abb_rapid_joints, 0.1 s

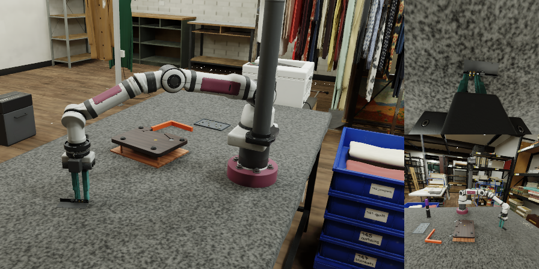R joints -45 72 43 -21 76 -89, 395 395 14, -1 -1 -100, 93 38 -1, 13. Camera -286 1144 587, 36 -86 -36, -92 -40 4
MoveAbsJ [-45.0,72.4,43.4,-21.4,76.5,-88.7], vmax, fine, tool0;
g_MoveTo 13.3;

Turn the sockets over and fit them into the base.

MoveAbsJ [-45.0,71.9,43.5,-21.5,76.9,-88.8], vmax, fine, tool0;
g_MoveTo 0.0;
